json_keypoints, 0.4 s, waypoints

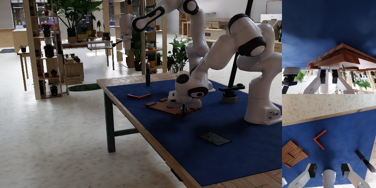R 591 -454 330, 0 0 -100, -17 -99 0, 50. L 404 126 44, -30 -52 -80, 87 -50 -1, 12. Camera 1181 1678 610, -30 -92 -26, -95 32 -3
{"right": {"points": [591.1, -454.6, 449.9, 596.9, -419.6, 330.0, 585.2, -488.8, 329.7]}, "left": {"points": [440.2, 188.5, 139.4, 417.7, 118.0, 43.6, 389.8, 134.0, 43.7]}}

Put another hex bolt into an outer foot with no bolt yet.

{"right": {"points": [591.0, -454.6, 449.9, 596.9, -419.6, 330.0, 585.2, -488.8, 329.8]}, "left": {"points": [455.3, 209.8, 168.8, 430.6, 142.0, 71.8, 404.5, 151.8, 75.8]}}
